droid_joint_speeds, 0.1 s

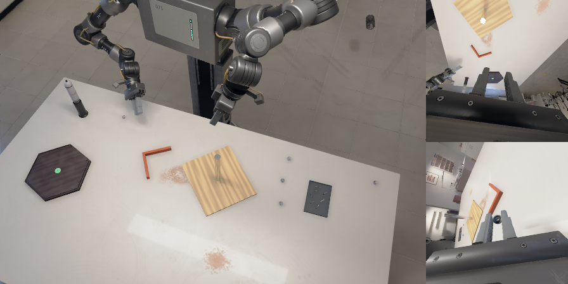R joints 17 49 -93 129 40 -28 -110, 348 -114 100, 68 61 -41, 18 -68 -71, 18. L joints -15 132 24 109 -47 44 69, 476 374 500, 20 -34 -92, 97 21 14, 32. Torso joints 789. Base. Camera 1082 731 1402, -48 -29 -83, -49 87 -3

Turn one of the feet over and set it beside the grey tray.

[-0.25, -0.40, 0.17, -0.12, 0.35, 0.25, 0.64, 0.87, 0.16, -0.25, -0.08, 0.17, 0.25, -0.11, -0.99, 0.71, 0.000, 0.000, 0.000, 0.00]
